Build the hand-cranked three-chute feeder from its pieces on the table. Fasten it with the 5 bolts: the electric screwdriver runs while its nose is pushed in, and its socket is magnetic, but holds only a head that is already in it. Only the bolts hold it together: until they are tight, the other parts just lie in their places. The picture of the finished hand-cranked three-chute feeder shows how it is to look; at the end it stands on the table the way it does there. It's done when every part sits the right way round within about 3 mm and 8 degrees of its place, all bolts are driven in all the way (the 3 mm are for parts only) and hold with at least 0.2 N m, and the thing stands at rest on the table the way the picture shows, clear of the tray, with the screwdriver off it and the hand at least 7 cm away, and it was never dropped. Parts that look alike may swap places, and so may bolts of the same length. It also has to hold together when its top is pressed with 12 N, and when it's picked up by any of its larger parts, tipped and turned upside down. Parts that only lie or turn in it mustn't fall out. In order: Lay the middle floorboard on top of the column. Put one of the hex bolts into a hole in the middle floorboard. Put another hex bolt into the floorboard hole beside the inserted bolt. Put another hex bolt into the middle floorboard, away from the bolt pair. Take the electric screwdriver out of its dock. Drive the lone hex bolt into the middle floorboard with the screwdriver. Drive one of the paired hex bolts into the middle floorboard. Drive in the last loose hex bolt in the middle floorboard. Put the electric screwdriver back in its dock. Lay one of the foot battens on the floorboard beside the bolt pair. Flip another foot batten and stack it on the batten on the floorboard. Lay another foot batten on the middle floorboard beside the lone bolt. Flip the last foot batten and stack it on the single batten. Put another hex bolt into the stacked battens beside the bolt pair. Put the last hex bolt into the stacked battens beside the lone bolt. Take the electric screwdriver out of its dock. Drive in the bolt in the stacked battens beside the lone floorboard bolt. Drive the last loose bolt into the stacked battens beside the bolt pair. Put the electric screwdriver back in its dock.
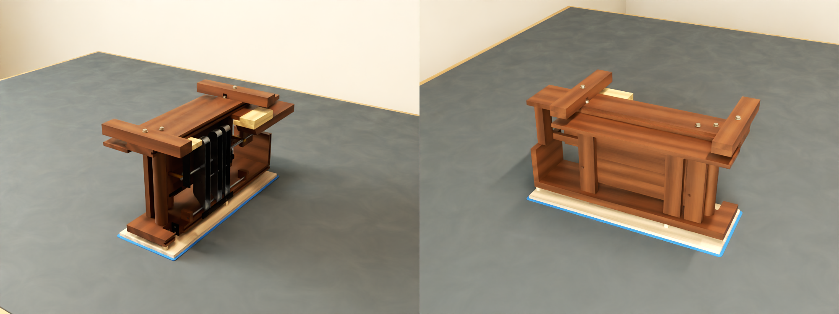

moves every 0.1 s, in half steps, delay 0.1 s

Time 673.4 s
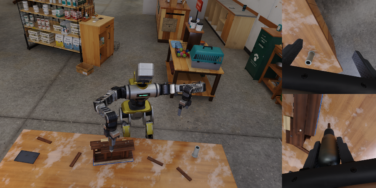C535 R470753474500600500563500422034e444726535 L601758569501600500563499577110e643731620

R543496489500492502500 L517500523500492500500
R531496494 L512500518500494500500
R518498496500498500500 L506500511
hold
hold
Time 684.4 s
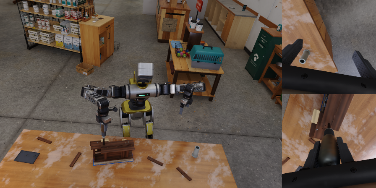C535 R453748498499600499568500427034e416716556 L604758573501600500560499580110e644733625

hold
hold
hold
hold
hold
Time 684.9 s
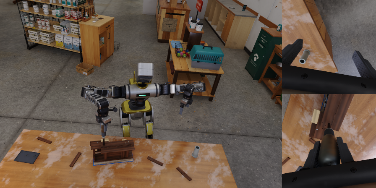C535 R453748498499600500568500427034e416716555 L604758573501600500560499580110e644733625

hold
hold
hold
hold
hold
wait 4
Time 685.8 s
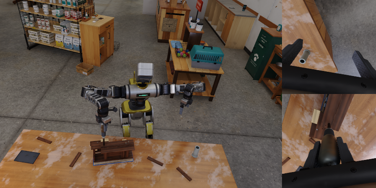C535 R453748498499600500568501427034e416715555 L604758573501600500560499580110e644733624

hold
R500504500
R500506500
R500508500
R500508502
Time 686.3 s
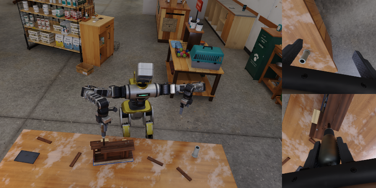C535 R453748498499600500568500427034e416716555 L604758573501600500560499580110e644733624

R500508502
R500508500
hold
R498508500
hold
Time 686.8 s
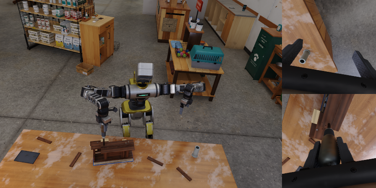C535 R453748498499600499568500427034e415716556 L604758573501600500560499580110e644733625

R500508500
hold
R500510500
hold
R500508500
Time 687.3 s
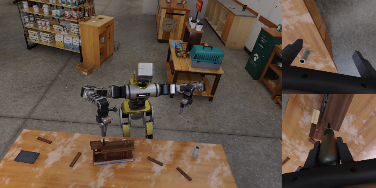C535 R453749498499600499568500427034e415716556 L604758573501600500560499580110e644733625

hold
hold
R500508500
hold
R500510500
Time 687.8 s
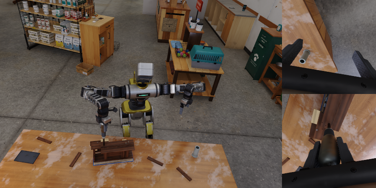C535 R453749498499600499568500427034e415716556 L604758573501600500560499580110e644733625

hold
hold
hold
hold
hold
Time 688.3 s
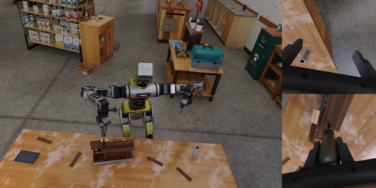C535 R453749498499600499568500427034e415716556 L604758573501600500560499580110e644733625

hold
R498508500
R498510500
hold
hold
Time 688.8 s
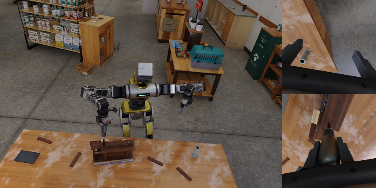C535 R453749498499600499568500427034e415717556 L604758573501600500560499580110e644733624

R500510498
hold
R500508500
hold
hold
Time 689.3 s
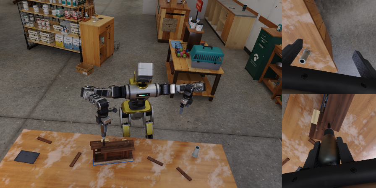C535 R453749498499600499568500427034e415717556 L604758573501600500560499580110e644733624

hold
R500510500
hold
hold
hold
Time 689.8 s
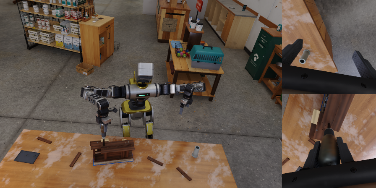C535 R453750498499600499568500427034e415717556 L604758573501600500560499580110e644733624

hold
hold
hold
hold
hold
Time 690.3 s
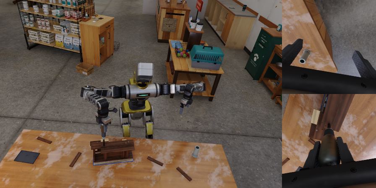C535 R453750498499600499568500427034e415717556 L604758573501600500560499580110e644733624

hold
hold
R500508500
hold
hold
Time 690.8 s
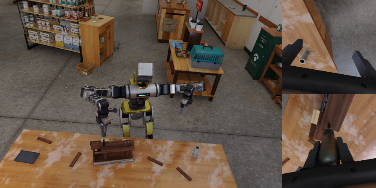C535 R453750498499600499568500427034e415717556 L604758573501600500560499580110e644733624

R498508500
hold
R500510500
hold
hold
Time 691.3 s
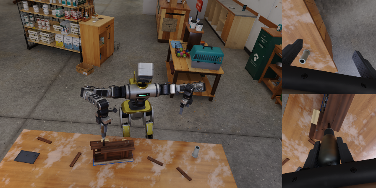C535 R453750498499600499568500427034e414717556 L604758573501600500560499580110e644733624

hold
hold
hold
hold
hold
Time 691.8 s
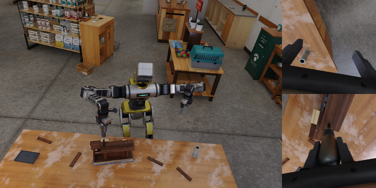C535 R453750498499600499568500427034e415717556 L604758573501600500560499580110e644733624

hold
hold
hold
hold
hold
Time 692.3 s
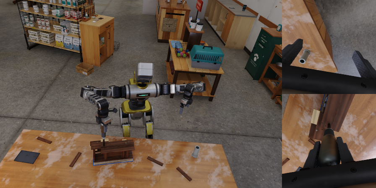C535 R453750498499600499568500427034e415717556 L604758573501600500560499580110e644733625

hold
hold
hold
hold
hold
hold
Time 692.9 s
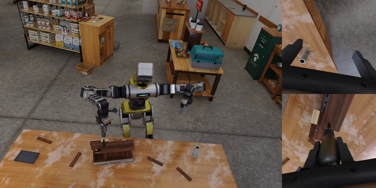C535 R453750498499600499568500427034e415717556 L604758573501600500560499580110e644733624

hold
hold
R500506498
R500504498
R500494500e503492504
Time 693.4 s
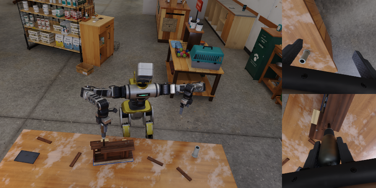C535 R453750498499600499568500427034e415717556 L604758573501600500560499580110e644733624

R500482500
R504474501
R511466502
R536476505
R567486511
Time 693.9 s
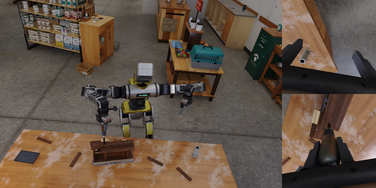C535 R454745498500600500568500427034e417714555 L604758573501600500560499580110e644733624

R589492515
R597494517e545476483
R599494517
R599490517
R584496514
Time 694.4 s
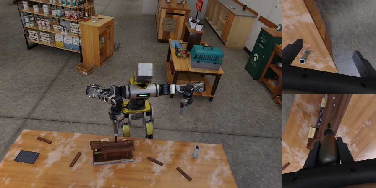C535 R476743502499600500568500427034e428709551 L604758573501600501560499580110e644733624

R561502510500500498500e535486491
R534508507
R515512503
hold
R500502500
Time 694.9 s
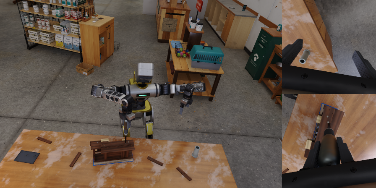C535 R491745504500600500568500427034e436706548 L604758573501600500560499580110e644733624

R498500500
hold
hold
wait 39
R500498502
R503502505
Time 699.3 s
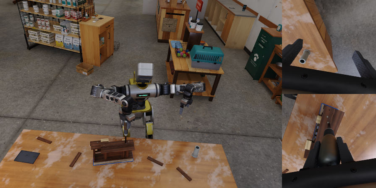C535 R491745504500600500568500427034e435707548 L604758573501600500560499580110e644733624

R504504507
R504504507
R503504505
hold
hold
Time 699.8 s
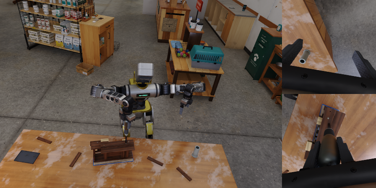C535 R491747506500600500568500427034e435707548 L604758573501600500560499580110e644733624

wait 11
R498500500
R496506501
R496510501
R500510500
R504508497
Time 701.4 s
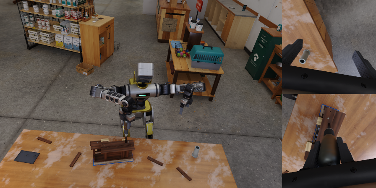C535 R491747506500600499568499427034e434707548 L604758573501600500560499580110e644733624

R504502497
R502498500
hold
hold
hold
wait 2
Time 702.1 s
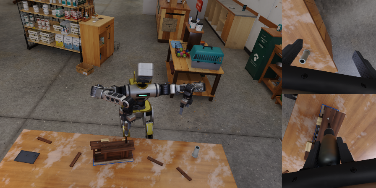C535 R492747505500600500568500427034e435707548 L604758573501600500560499580110e644733624

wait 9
R502500502
R500502502
R500504502
R500506500
R500508500
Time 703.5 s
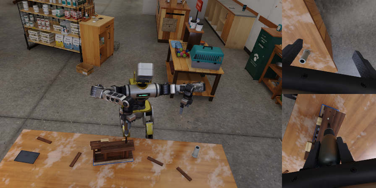C535 R492748506500600499568499427034e435707548 L604758573501600500560499580110e644733624

R498508498
hold
R498508500
hold
hold
